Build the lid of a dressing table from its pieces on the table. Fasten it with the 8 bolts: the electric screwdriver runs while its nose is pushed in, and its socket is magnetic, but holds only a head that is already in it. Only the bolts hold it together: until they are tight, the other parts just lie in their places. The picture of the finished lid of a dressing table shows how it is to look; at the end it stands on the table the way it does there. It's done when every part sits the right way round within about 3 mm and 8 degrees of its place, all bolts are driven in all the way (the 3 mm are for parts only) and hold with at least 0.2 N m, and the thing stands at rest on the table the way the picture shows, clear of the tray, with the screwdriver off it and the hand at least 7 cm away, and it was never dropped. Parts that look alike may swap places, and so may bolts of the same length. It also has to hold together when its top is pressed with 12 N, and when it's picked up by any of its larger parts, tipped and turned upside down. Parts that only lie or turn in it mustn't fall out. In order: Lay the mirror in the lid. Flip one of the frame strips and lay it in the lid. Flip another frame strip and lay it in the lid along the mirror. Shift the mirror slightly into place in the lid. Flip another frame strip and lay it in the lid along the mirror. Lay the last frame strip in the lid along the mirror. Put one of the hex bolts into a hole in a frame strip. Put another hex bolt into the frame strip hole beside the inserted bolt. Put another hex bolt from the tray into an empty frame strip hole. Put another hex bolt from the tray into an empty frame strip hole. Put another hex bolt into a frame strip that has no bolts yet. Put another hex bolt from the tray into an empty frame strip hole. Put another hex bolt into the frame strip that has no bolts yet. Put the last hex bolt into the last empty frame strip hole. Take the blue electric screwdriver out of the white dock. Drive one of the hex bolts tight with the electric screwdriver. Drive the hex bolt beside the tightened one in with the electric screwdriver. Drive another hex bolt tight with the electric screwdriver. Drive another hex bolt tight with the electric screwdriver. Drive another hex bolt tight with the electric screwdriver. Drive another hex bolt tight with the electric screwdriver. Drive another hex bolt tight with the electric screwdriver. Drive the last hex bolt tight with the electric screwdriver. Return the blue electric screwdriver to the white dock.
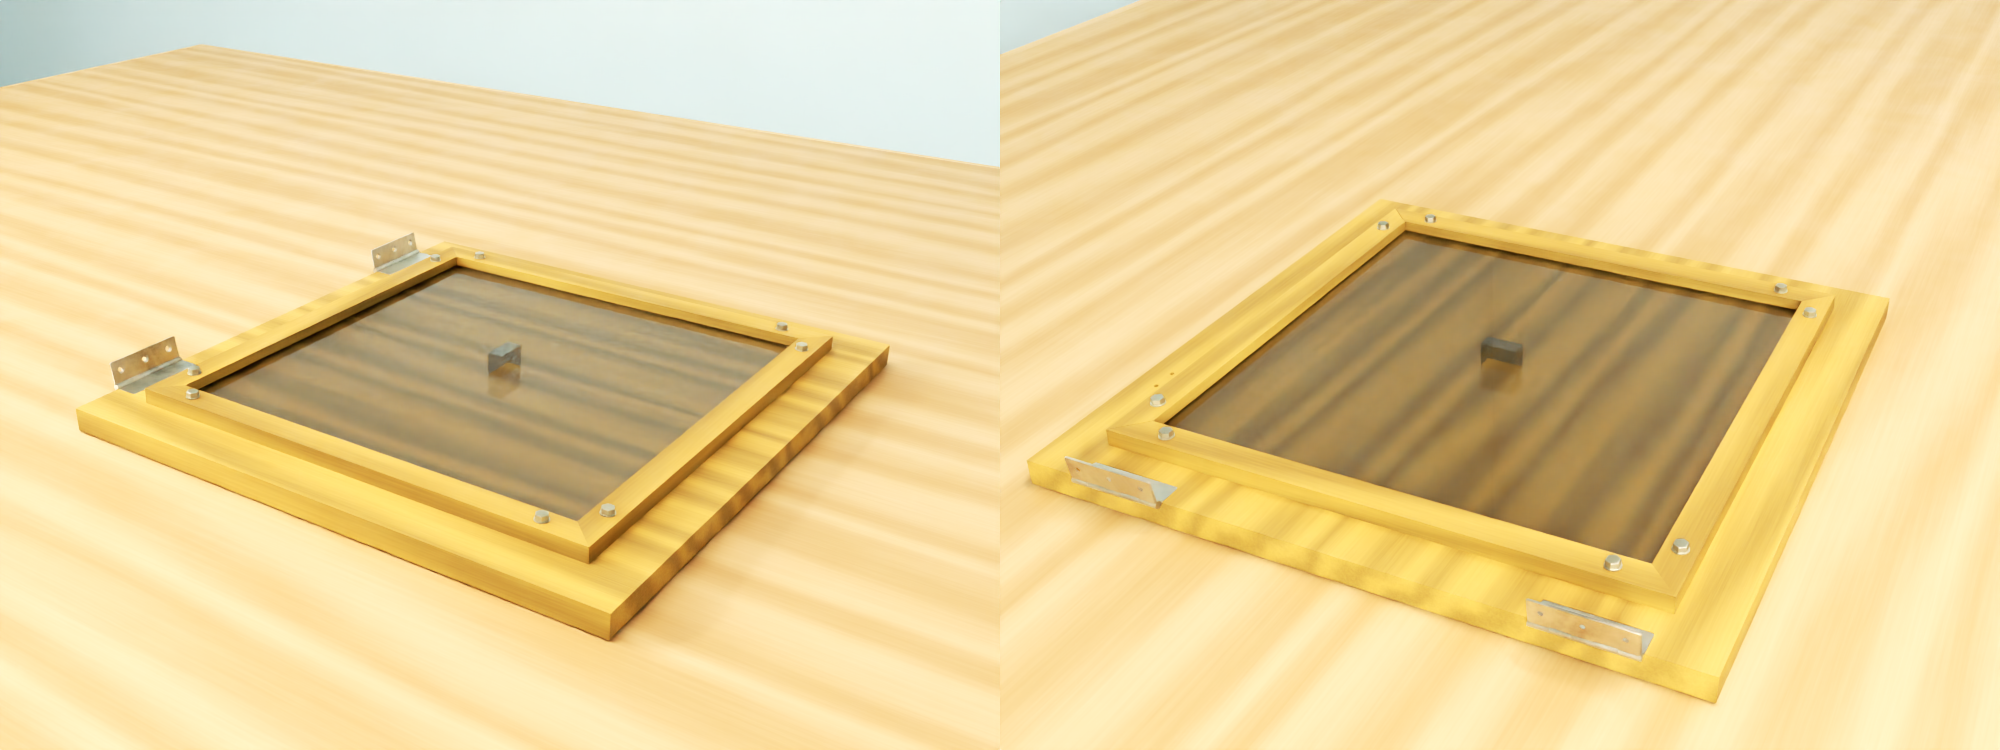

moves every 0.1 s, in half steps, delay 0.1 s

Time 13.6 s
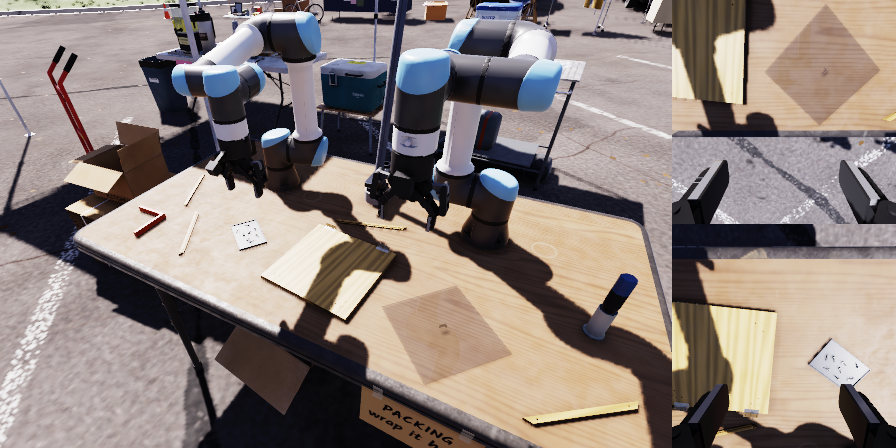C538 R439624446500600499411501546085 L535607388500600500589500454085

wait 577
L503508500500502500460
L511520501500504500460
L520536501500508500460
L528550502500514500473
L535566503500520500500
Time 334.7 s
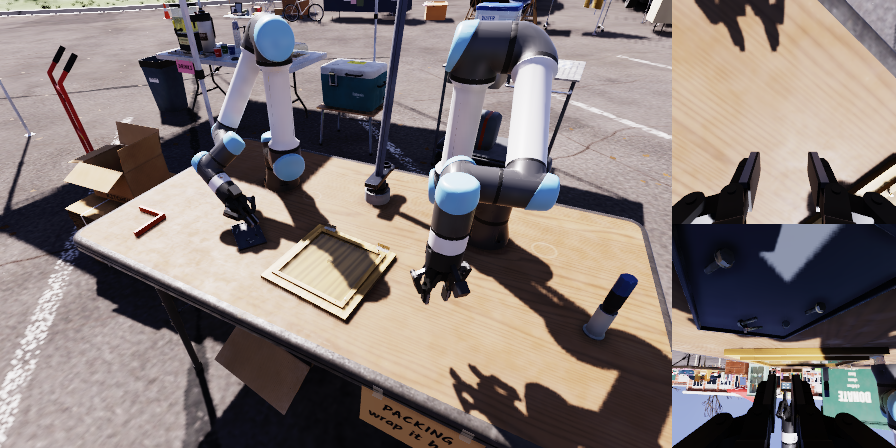C538 R427681490565550443565501576012 L557661387500600500402500480040

R499528501
R500520500
R500512500
R500506500
hold
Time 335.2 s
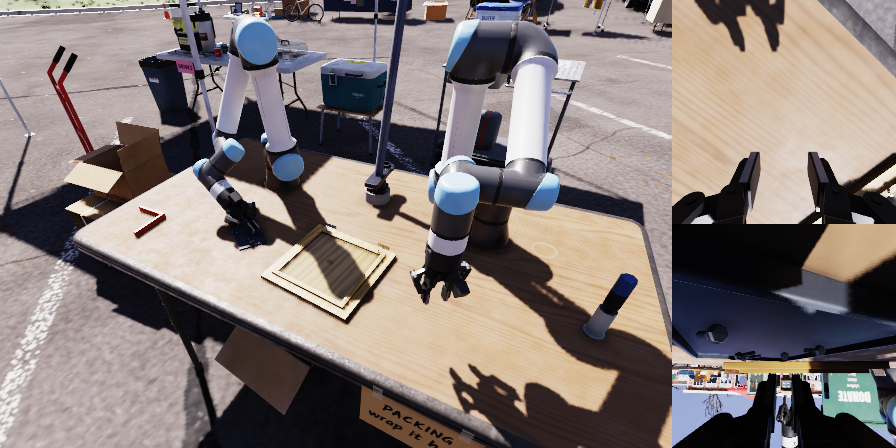C538 R426686490566550443565500576012 L556661387500600500402500480040

hold
hold
hold
hold
hold
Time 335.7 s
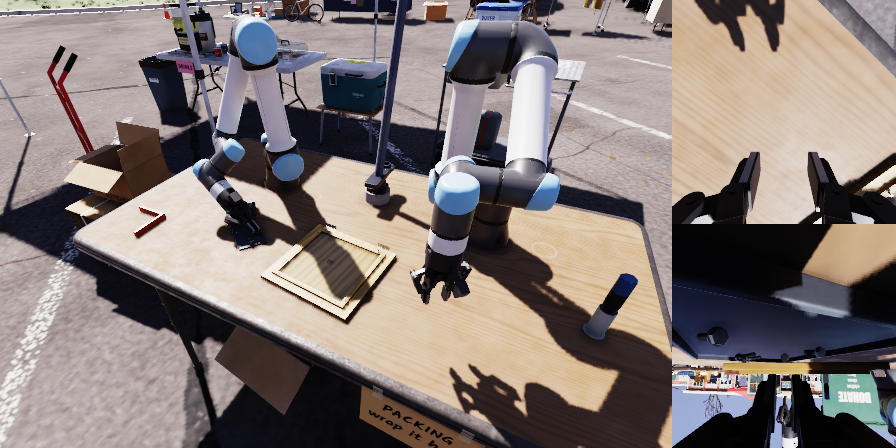C538 R426687490566550443565500576012 L557661387500600500402500480040

hold
hold
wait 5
R500502500
R500506500
R501510501
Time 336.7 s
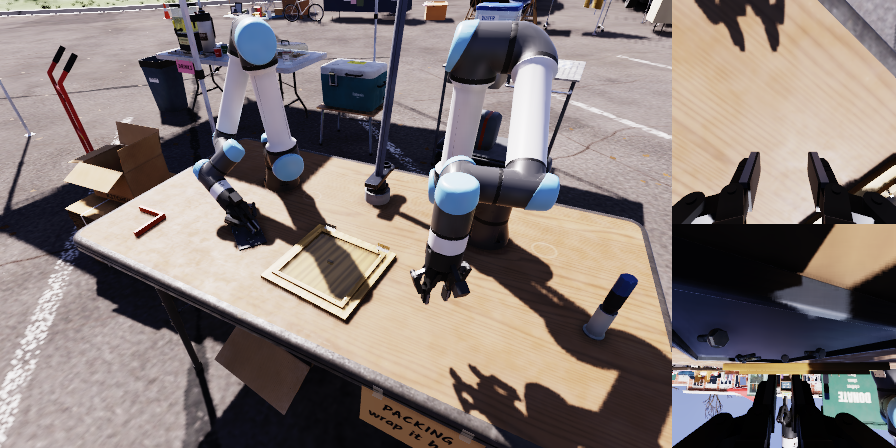C538 R426687490566550443565500576012 L556661387500600500402500480040

R501510501
R500510500
R500510500
R500508500
R500506500
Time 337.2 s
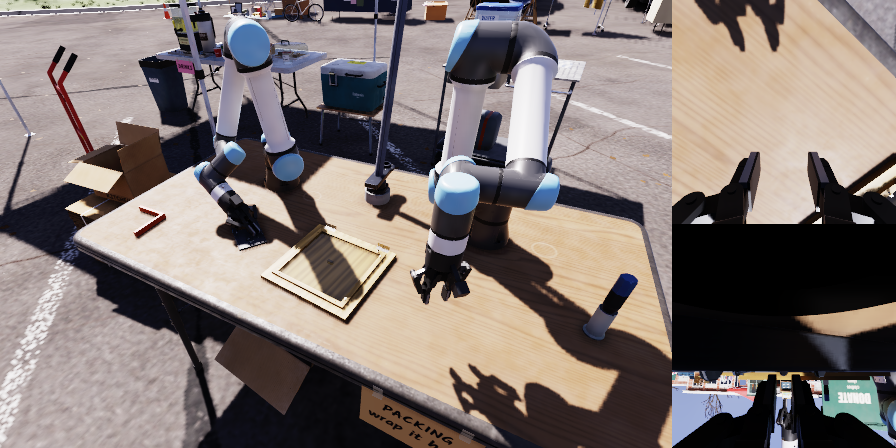C538 R426690490566550444565500576012 L556661387500600500402500480040

R500504500
R500504500
hold
R500502500500500500494
hold
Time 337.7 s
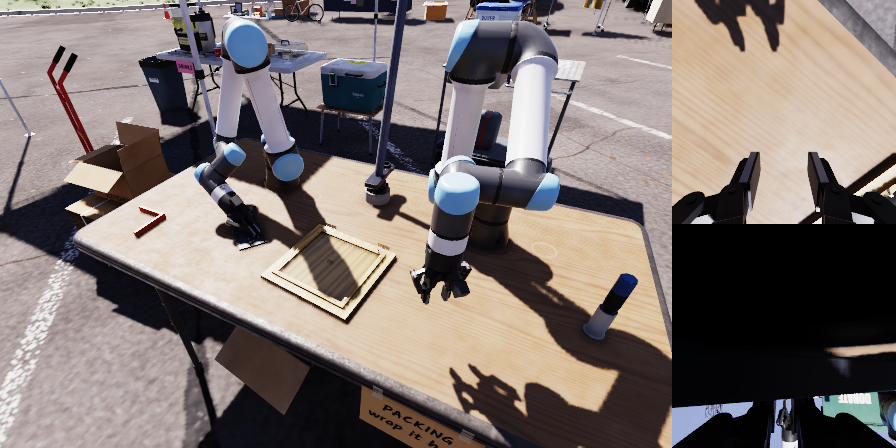C538 R426690490566550443565500576012 L556661387500600500402500480040

hold
hold
hold
R500502500500500500497
R500502500500500500506
hold
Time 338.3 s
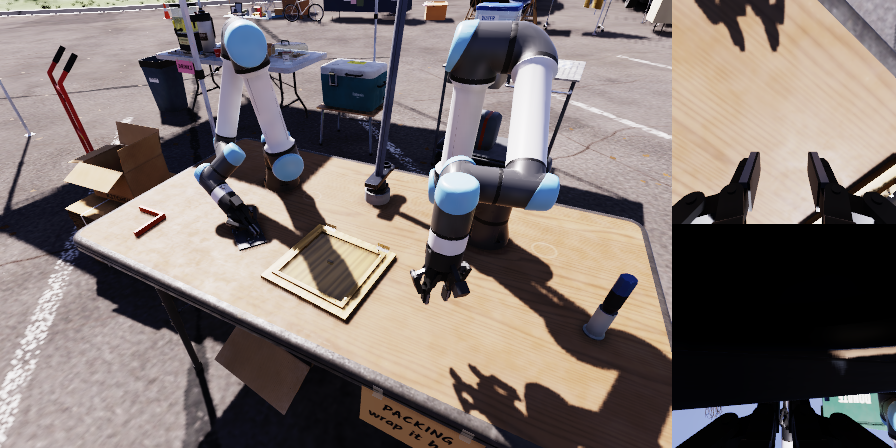C538 R426690490566549443565500576006 L556661387500600500402500480040

hold
hold
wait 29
R501488499
R501472499501498501500
R509456498507490507500
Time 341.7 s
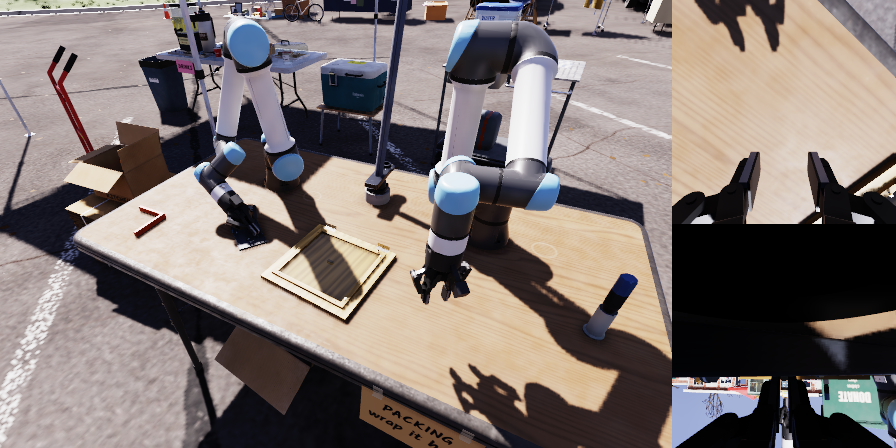C538 R427689490566550443565500576006 L557661387500600500402500480040

R521446497513478515500
R540454494519468524500
R557470492521462529500
R564480491519458534500
R564484494515458535500
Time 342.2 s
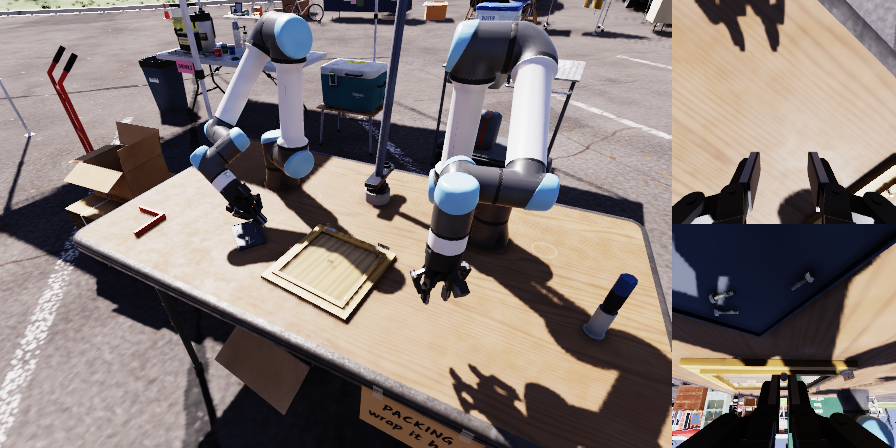C538 R437678488565570470543499590006 L556661387500600500402500480040

R561488496514458536500
R558490496512458537500
R558490496509460537500
R558490496505460539500
R560492498502460538500
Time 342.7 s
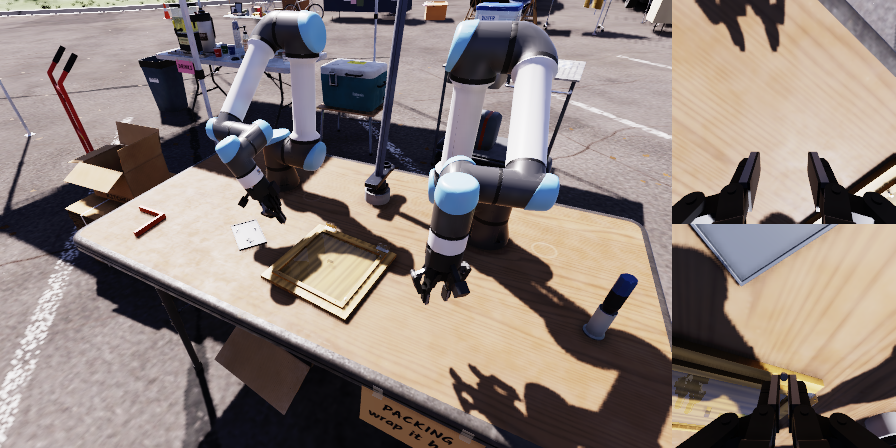C538 R454675487541591501506496600006 L556661387500600500402500480040

R560494498501460540500
R559494500496460538500
R562494503494460538500
R563496505491460538500
R565496504488460538500
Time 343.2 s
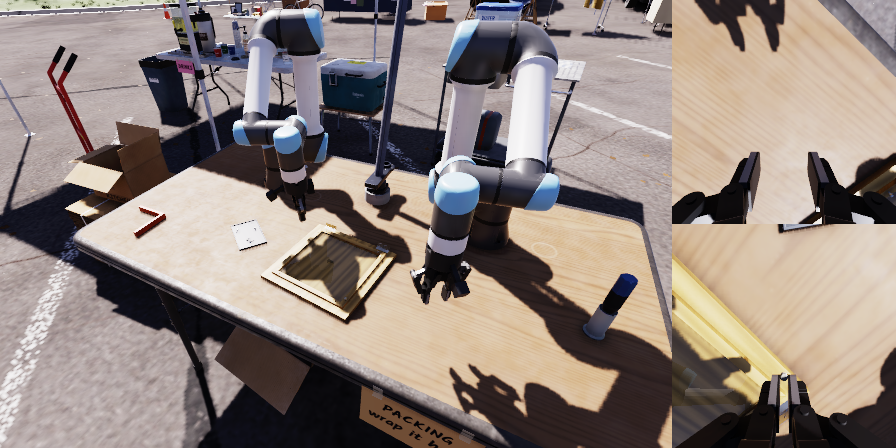C538 R471673487502600508470493595006 L556661387500600500402500480040

R569498505484460536500
R570502507483460534500
R559514509483466529500
R542524508486474520500
R524532506489484512500
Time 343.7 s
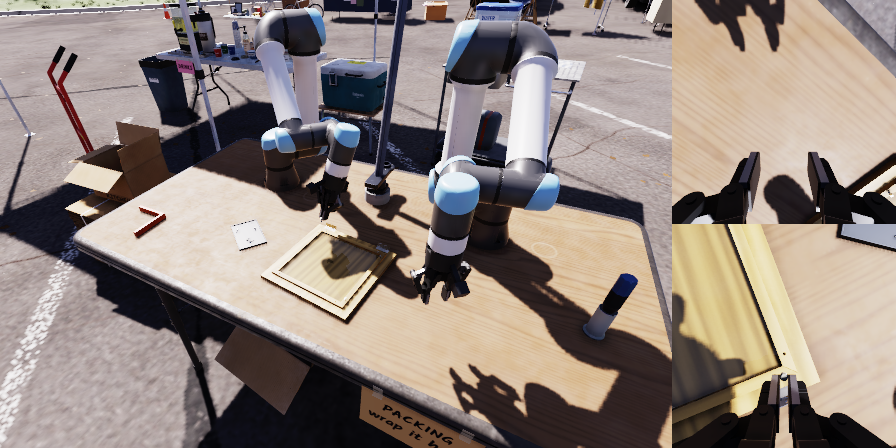C538 R489675489470595488441491580006 L556661387500600500402500480040

R511534503494492505500
R503526500
R500518500
R499512499500500500500
R499508501
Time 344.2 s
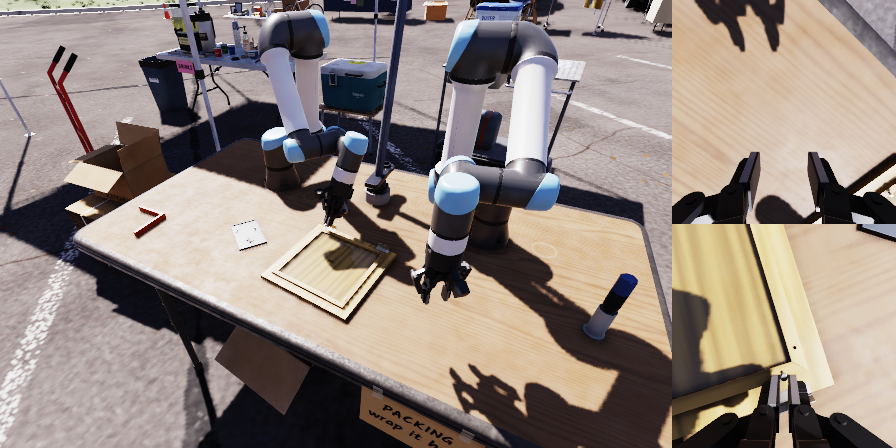C538 R491681490467593483437492577006 L557661387500600500402500480040

hold
R500500500
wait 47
R501504499
R501506499
R501506499
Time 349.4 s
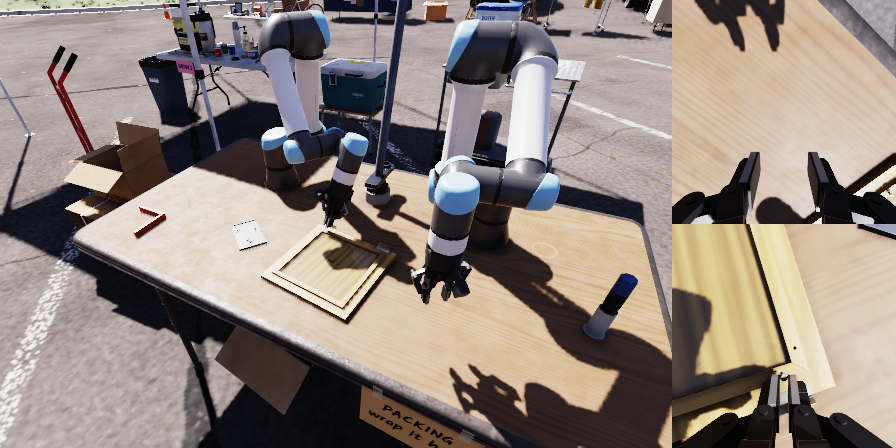C538 R491682490467593483437492577006 L556661387500600500402500480040

R500506500
R501506501
R501506501
R500506500
hold
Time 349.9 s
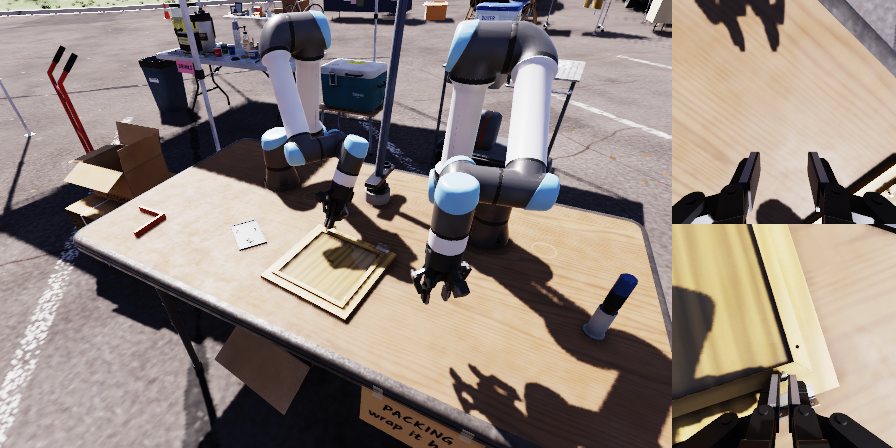C538 R491684490467593483437492577006 L556661387500600500402500480040

hold
hold
R500502500
R500502503
hold
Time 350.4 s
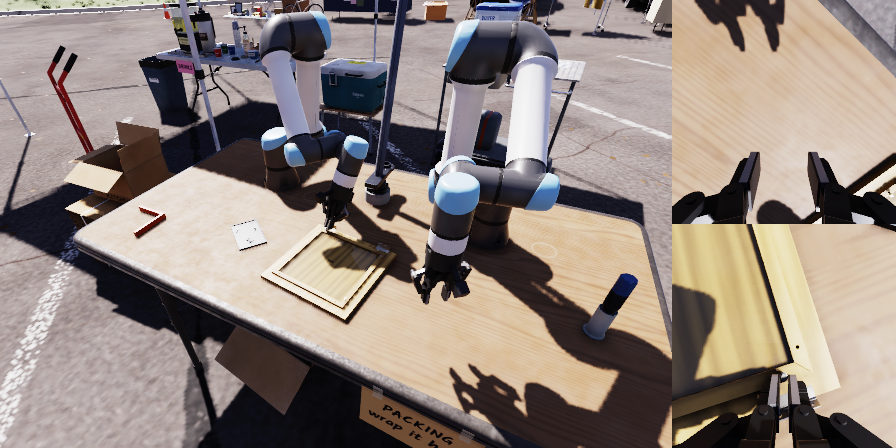C538 R491685490467593483437492577006 L556661387500600500402500480040

R497500500
R499502499
R500502497
R500502500
R500504500
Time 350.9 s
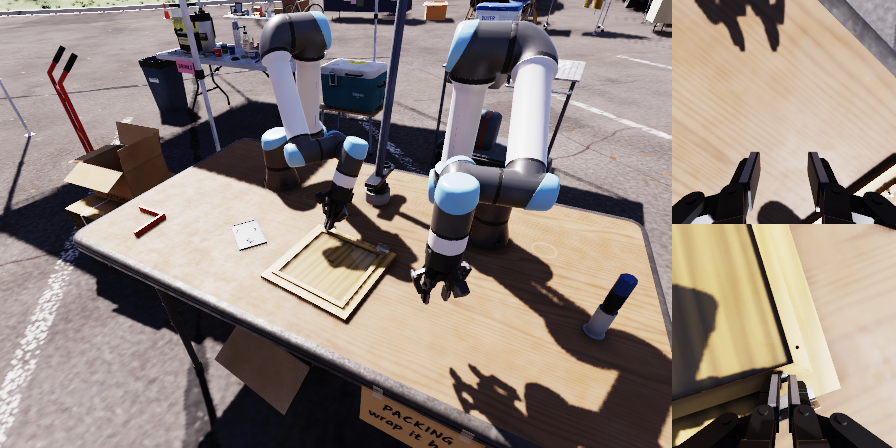C538 R491685490467593483437492577006 L556661387500600500402500480040

R500506500
hold
R500502500
hold
hold
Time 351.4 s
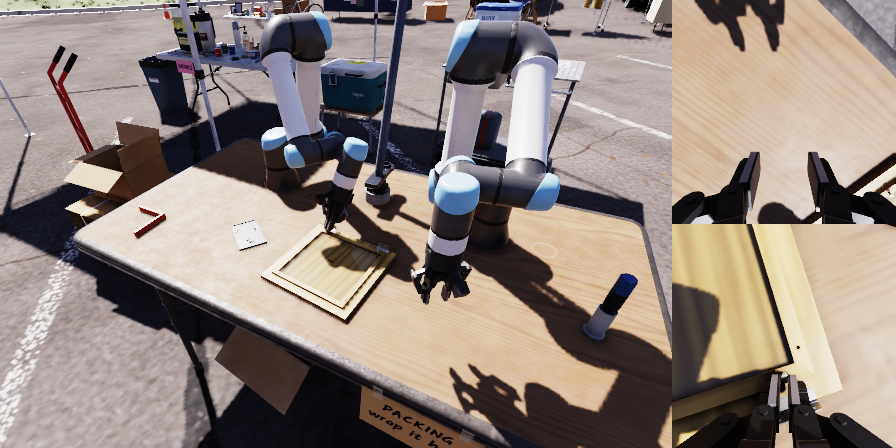C538 R491686490467593483437492577006 L556661387500600500402500480040

hold
hold
hold
hold
hold
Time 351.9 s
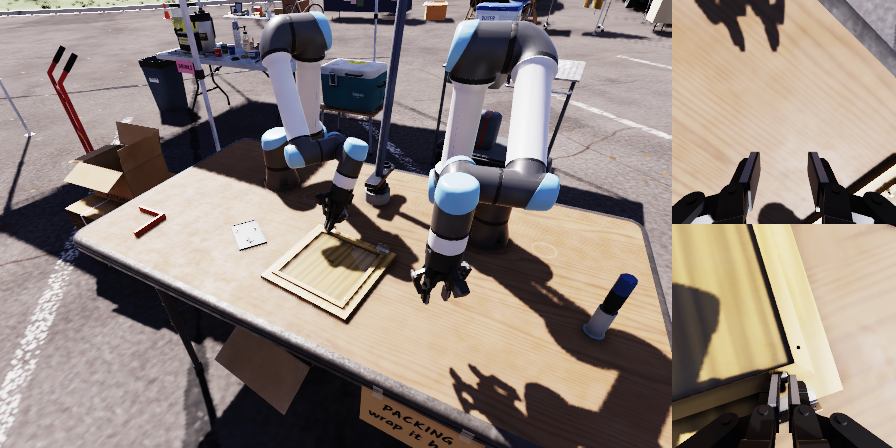C538 R491686490467593483437492577006 L556661387500600500402500480040

hold
hold
hold
hold
hold
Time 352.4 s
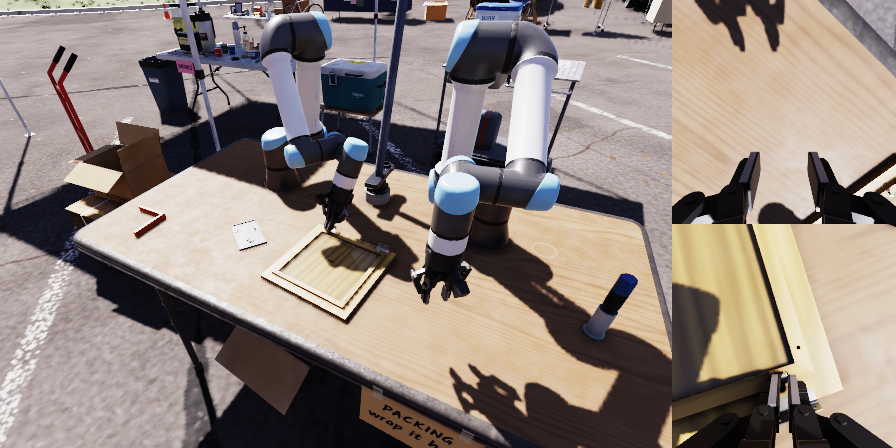C538 R491686490467593483437492577006 L556661387500600500402500480040

hold
hold
hold
hold
hold
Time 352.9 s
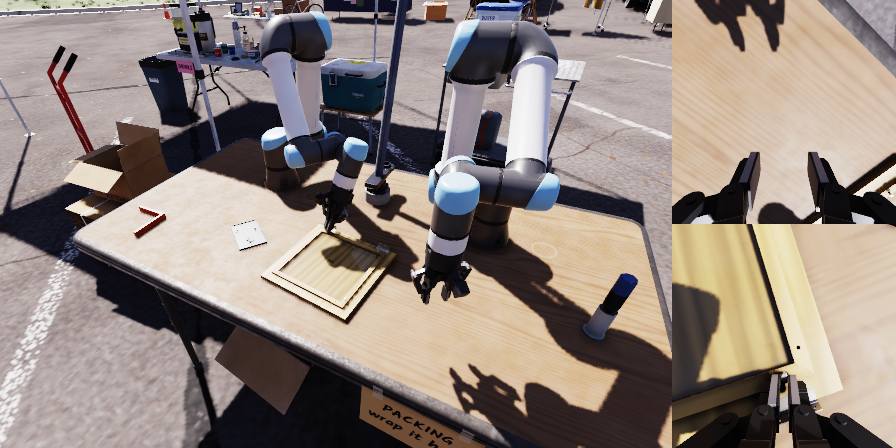C538 R491686490467593483437492577006 L556661387500600500402500480040

hold
hold
hold
hold
hold
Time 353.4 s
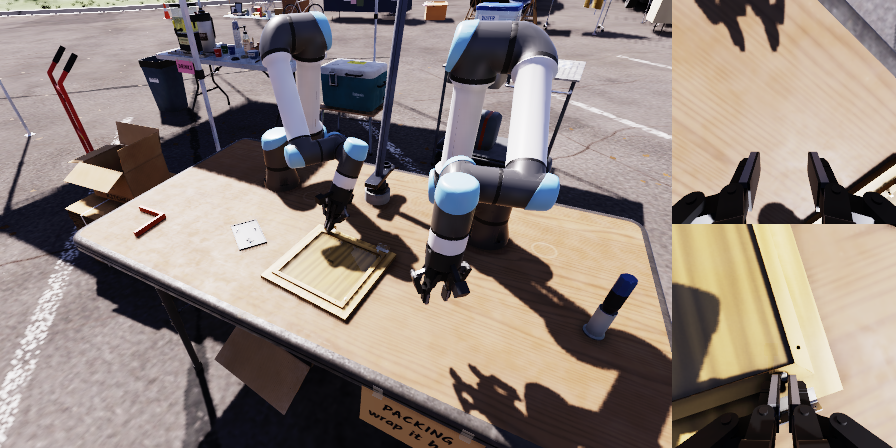C538 R491686490467593483437492577006 L556661387500600500402500480040

hold
hold
hold
hold
hold
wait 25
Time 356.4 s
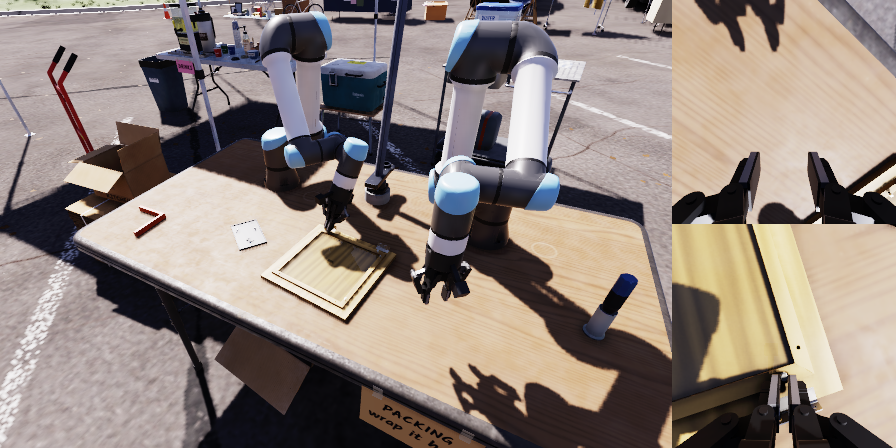C538 R491686490467593483437492577006 L556661387500600500402500480040

hold
hold
hold
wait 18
R500500500500500500514
R500500500500500500506
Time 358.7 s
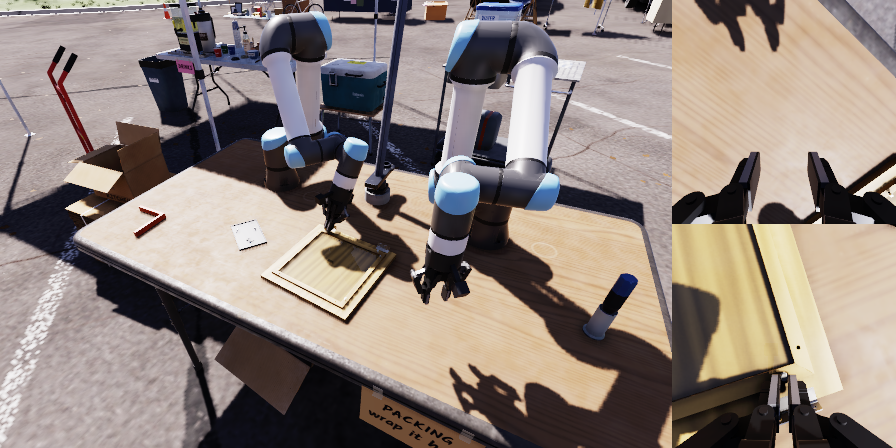C538 R491686490467593483437492577007 L556661387500600500402500480040

hold
hold
R500496500
R500482500
R496468498501500499500
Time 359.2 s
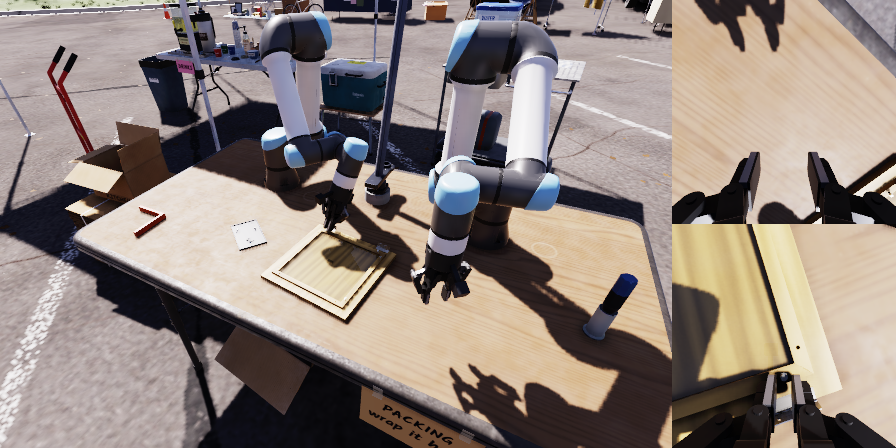C538 R491685490467593483437492577013 L556661387500600500402500480040

R483456496506498492500
R465456497512494484500
R446470494518494478500
R437484492521494476500
R435494491523492474500
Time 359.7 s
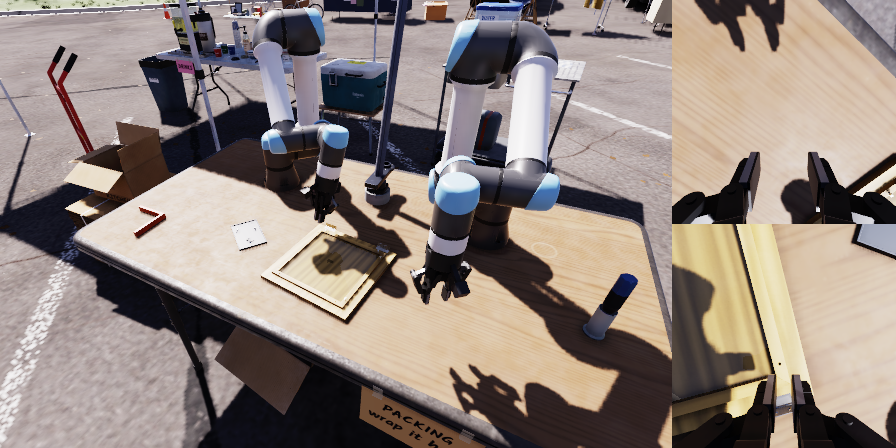C538 R482676488480598492433493573013 L557661387500600500402500480040

R438496491523492474500
R441496491524494476500
R444498491524494476500
R444498491524494476500
R447498491525494477500
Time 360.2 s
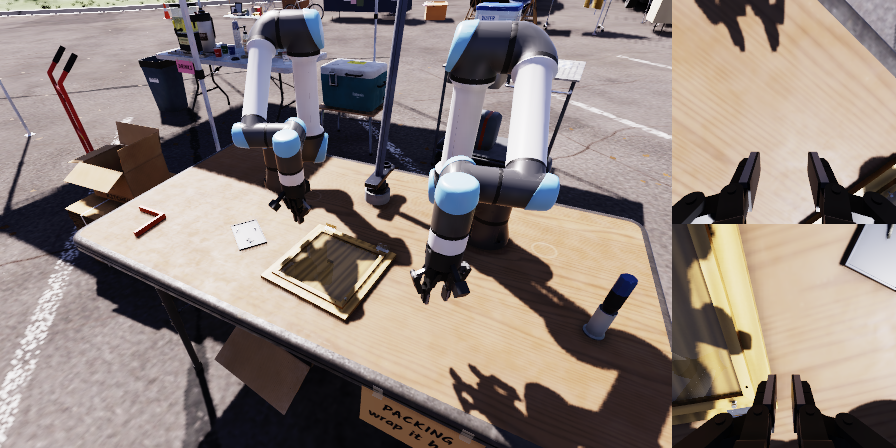C538 R465675486505599512426495567013 L556661387500600500402500480040

R447500491525492477500
R445502490525492477500
R445500490525494477500
R445500490527494479500
R442502490527494479500
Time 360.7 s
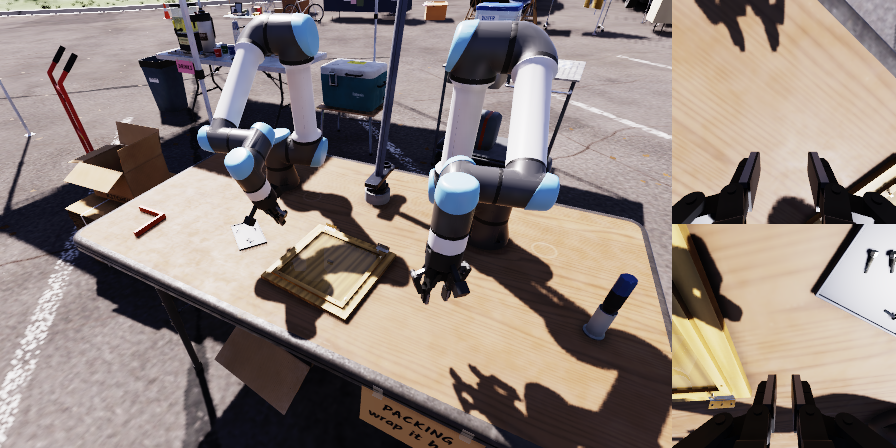C538 R450674483524590535421498561013 L556661387500600500402500480040

R441502488528494477500
R441502488528494477500
R440504490528494480500
R434510489528494480500
R436518488528494480500
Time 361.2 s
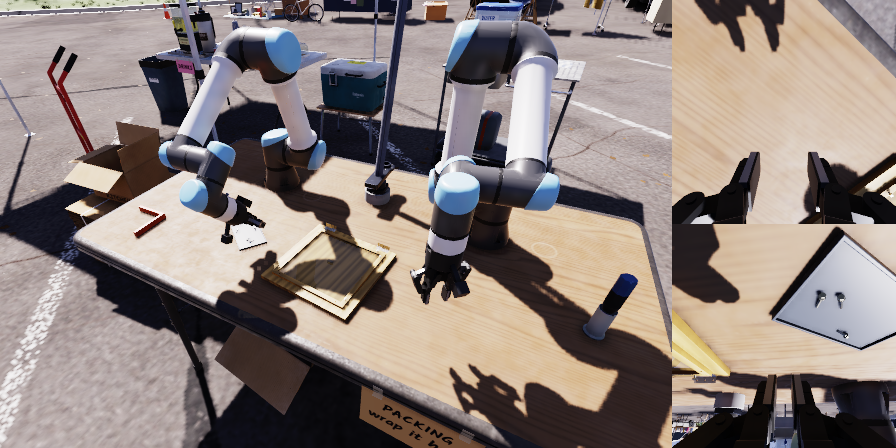C538 R433675480539572557417500556013 L556661387500600500402500480040

R451530490524494484500
R471536494518496490500
R487536498510496496500
R497532500504498499500
R500522500
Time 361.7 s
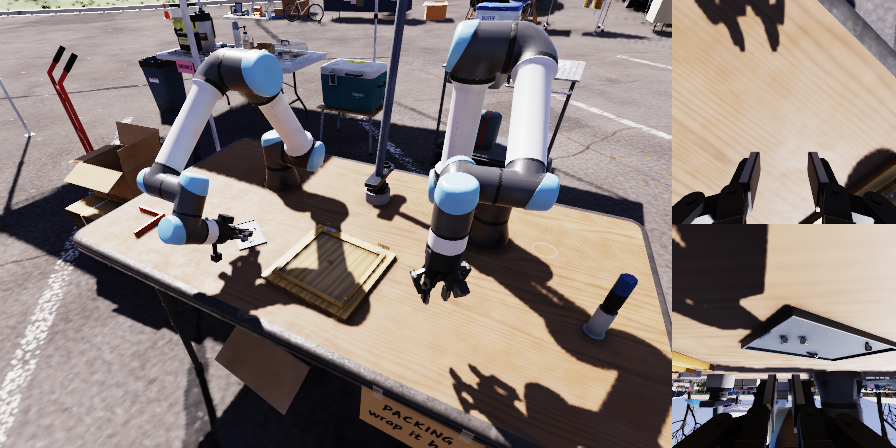C538 R424683479544557569415500553013 L556661387500600500402500480040

R500516500
R500510500
R500506500
hold
hold
hold
